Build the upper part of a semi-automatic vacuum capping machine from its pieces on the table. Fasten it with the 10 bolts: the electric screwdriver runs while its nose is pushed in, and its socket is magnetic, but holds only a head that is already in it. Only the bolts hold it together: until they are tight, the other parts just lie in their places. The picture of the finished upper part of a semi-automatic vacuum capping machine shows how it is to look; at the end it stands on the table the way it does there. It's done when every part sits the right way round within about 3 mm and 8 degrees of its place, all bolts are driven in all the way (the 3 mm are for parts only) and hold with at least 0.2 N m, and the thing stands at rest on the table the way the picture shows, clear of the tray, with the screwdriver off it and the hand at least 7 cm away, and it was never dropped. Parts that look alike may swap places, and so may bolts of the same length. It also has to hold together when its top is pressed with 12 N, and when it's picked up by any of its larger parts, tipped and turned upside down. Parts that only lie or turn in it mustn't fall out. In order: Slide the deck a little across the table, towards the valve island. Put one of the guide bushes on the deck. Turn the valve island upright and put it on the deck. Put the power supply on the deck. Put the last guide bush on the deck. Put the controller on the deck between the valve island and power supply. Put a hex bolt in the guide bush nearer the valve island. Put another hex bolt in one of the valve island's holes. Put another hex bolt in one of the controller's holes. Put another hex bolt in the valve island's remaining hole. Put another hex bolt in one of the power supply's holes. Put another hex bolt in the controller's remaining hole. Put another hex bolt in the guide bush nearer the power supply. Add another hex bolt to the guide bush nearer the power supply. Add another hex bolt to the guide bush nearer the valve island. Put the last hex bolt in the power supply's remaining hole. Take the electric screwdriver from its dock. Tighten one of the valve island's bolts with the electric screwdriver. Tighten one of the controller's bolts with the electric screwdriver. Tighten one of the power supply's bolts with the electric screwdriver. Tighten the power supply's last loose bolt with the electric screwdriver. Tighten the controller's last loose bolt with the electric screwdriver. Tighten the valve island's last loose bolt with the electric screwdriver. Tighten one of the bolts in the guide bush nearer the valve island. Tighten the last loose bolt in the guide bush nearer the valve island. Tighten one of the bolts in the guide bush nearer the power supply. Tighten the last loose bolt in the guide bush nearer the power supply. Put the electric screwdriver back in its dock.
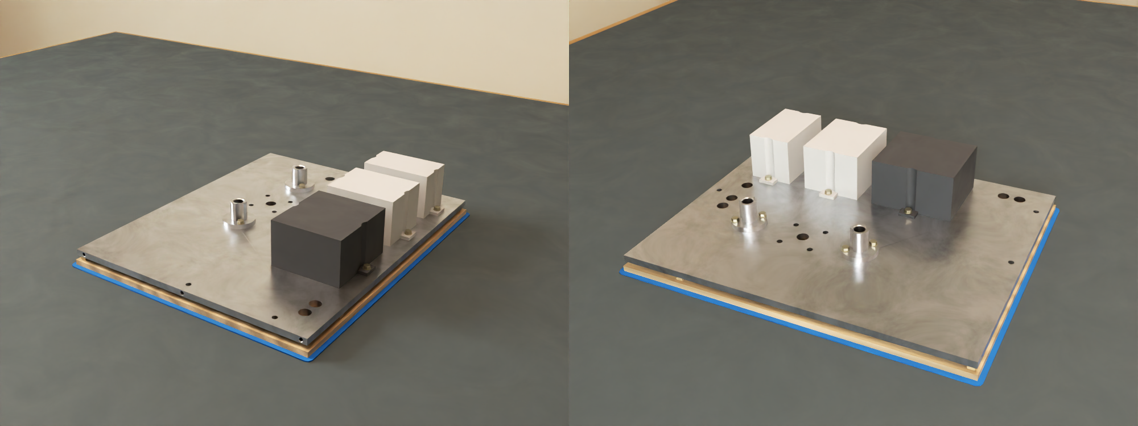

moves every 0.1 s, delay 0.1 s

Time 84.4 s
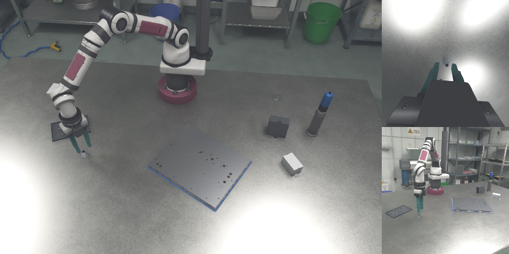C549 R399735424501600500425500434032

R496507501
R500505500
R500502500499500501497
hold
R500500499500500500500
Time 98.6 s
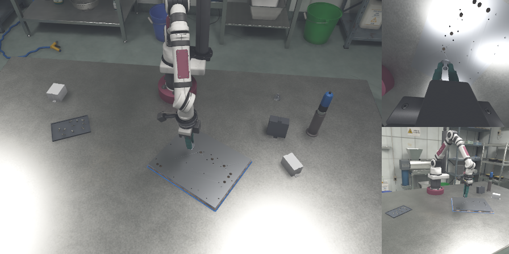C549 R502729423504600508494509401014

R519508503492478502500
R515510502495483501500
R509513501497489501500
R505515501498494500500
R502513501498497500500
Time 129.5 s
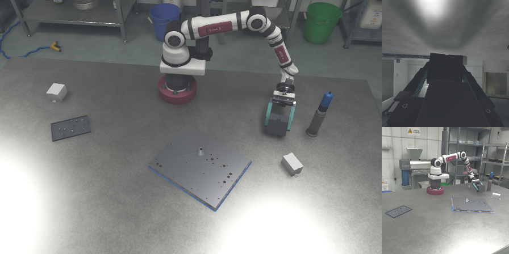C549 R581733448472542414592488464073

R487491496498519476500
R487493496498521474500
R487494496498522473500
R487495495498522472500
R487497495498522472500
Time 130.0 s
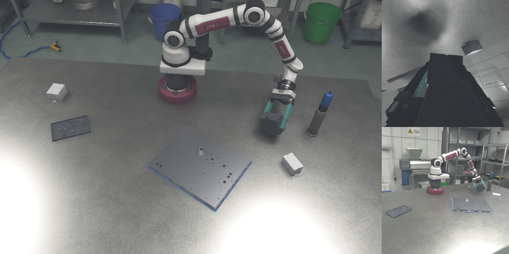C549 R573729445464557426551446433073

R487499495498523472500
R488499495498523472500
R489500495498523472500
R489502495498523471500
R489504494498523471500
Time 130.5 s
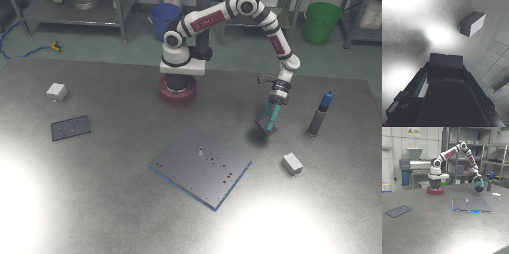C549 R567730442470572438492433426073

R489504494499523472500
R490505494499522472500
R490506495498522473500
R491507495498521474500
R492507494498519476500
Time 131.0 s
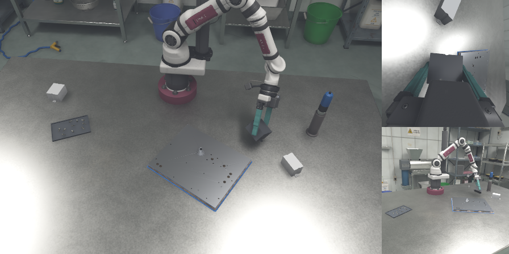C549 R561733439488583445431453444073

R493507495498518478500
R493507496499517479500
R492507496499515481500
R493507496499514483500
R495508497499512486500
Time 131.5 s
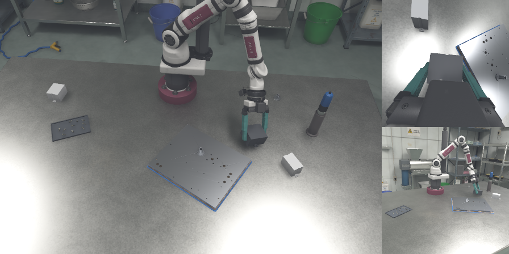C549 R557738437504584445405486471073

R496509498500509489500
R497509499500505493500
R499507500500502497500
R500505500500501499500
R499504500500501499514
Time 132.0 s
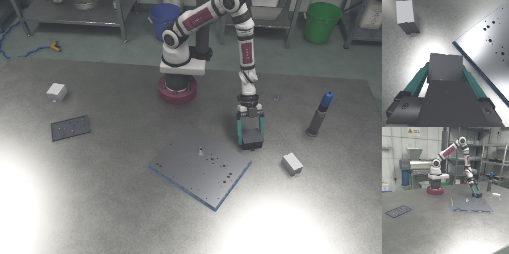C549 R555743436510583444402500482073

hold
hold
hold
hold
hold
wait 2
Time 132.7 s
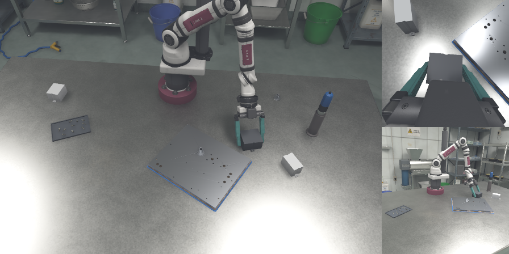C549 R555744436510583444401501483080

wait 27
R500497502
R500492505
R499485508
R499479511
R498476514500501500500
R498477514501503500500
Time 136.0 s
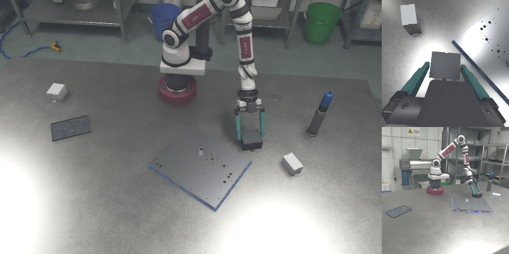C549 R555734441510582444401501483080

R498482511503508499500
R498488506504513497500
R498495501507518495500
R499499497509523494500
R500501496510528493500
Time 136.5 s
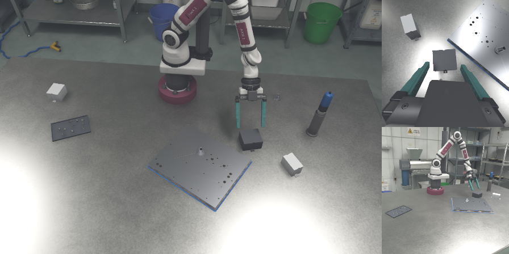C549 R554729444503587450400507507080

R499502496511530493500
R500501496511531492500
R500501496511532492500
R500502496511532492500
R501501496511531491500
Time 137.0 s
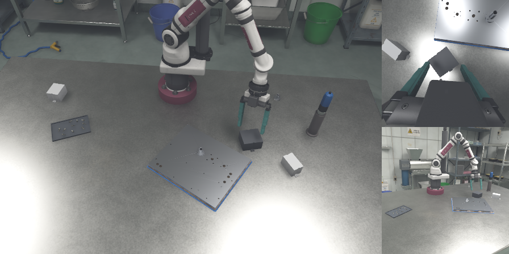C549 R554729442492595471423512563080

R502501496510530491500
R502501496510529492500
R502501497509526493500
R502503497508522494500
R501505497506517496500
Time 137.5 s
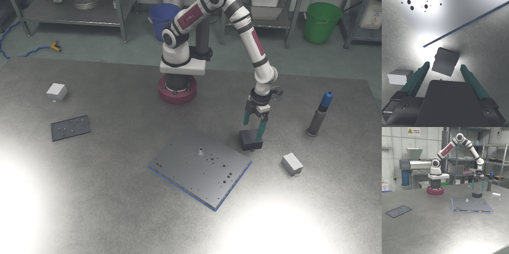C549 R556730440496600493468505595080

R500506498504511497500
R500507499502506498500
R500506500
hold
R500501500
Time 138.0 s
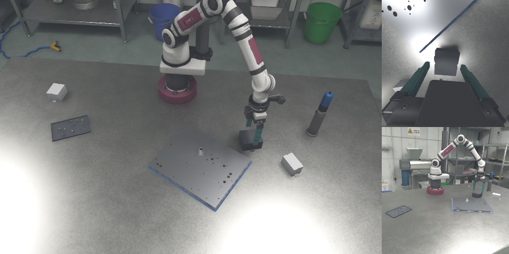C549 R556733439500600499483501599080

hold
hold
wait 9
R500503500
R500506501
R500512501
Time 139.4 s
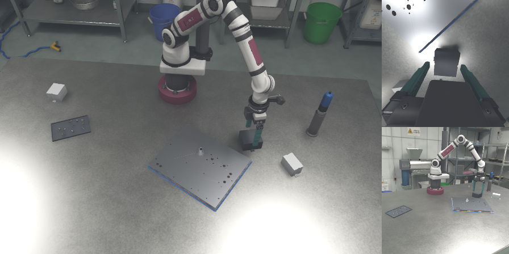C549 R556735439500600499483501599080

R501518501
R501520501
R501517500
R500512500
R499506500
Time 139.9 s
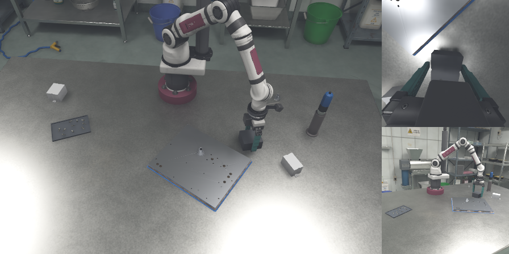C549 R556744440499600499483501599080

R500502500
hold
R500500500
R500500500500500500460
R500500500500500500460
R500500500500500500460
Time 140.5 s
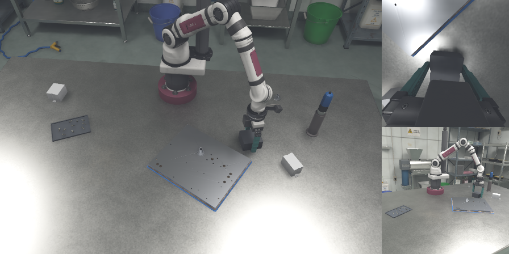C549 R556744440500600499483501599070

R500500500500500500460
R500500500500500500490
R500500500500500500490
R500500500500500500490
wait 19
R499499500
R499496500
R497491498500501500500
R491486495500504500500
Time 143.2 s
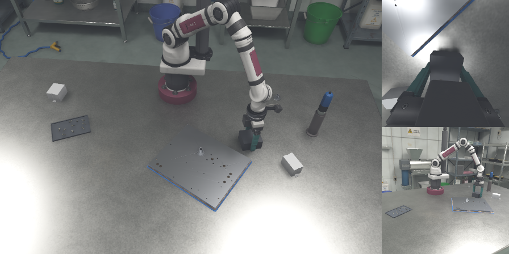C549 R556743440500600499483501599066

R483482491500506500500
R474479486500509500500
R468479483500512501500
R463480481500513501500
R459482480500514501500
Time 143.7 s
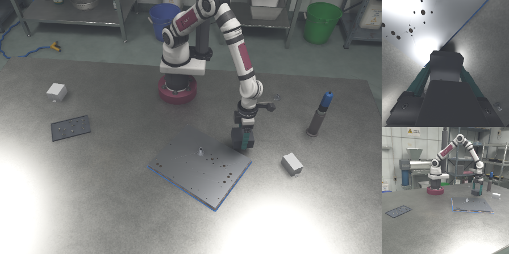C549 R543733433500600499499501600066

R456486480500515501500
R456489479499515501500
R456492478500515501500
R456495477500515501500
R456498477499515501500
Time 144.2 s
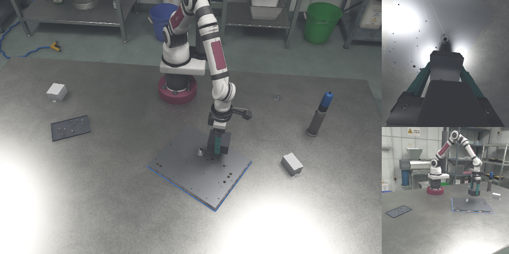C549 R520727421501600500527500596066

R456502477499515502500
R457506477500515501500
R460510479500514501500
R465515483499512501500
R473517487499509501500
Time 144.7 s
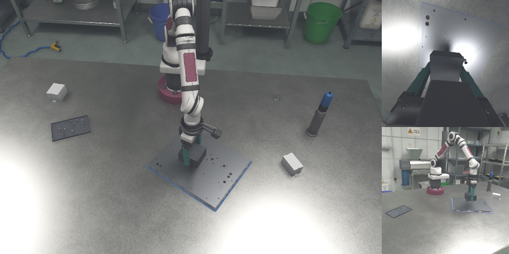C549 R497730409500600500552500586066

R483517492499506501500
R491515496
R496511498
R499506499
R500502500500501500500
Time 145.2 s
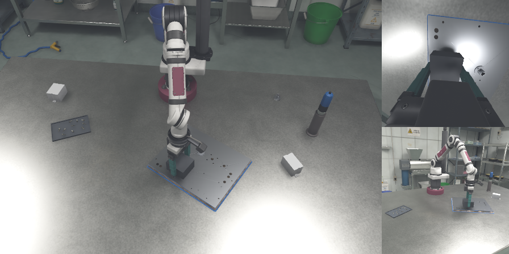C549 R491738405499600499558501582066

R500500500
R500500500500500500500
hold
R500499500
hold
hold
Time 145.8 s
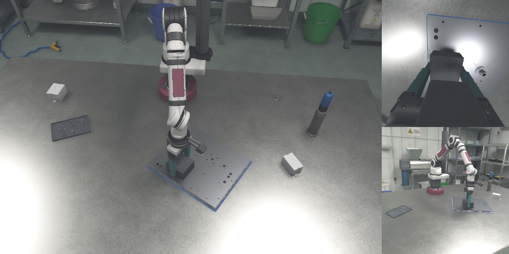C549 R491738405499600499558501581066

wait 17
R500500500
R499502500
R499503501
hold
hold
hold
